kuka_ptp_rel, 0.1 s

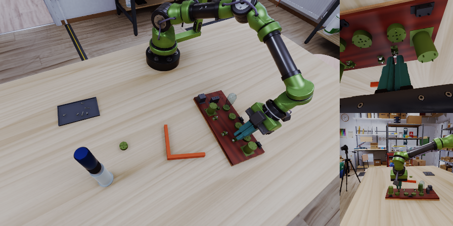R joints -34 64 -47 63 -12 86 75, 528 7 56, -8 -49 -87, 99 -16 0, 5. Camera 622 -380 588, -45 34 -83, 52 85 7

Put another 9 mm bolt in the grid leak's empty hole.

GRIP(6.0)
